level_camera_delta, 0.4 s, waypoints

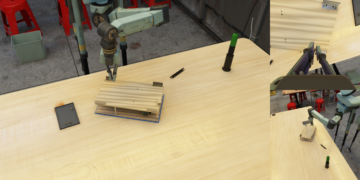R -132 820 982, 0 100 0, -100 0 8, 6. Base. Camera 1713, -2 68 73, 100 3 0

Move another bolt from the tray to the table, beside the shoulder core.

R627518547501509500494
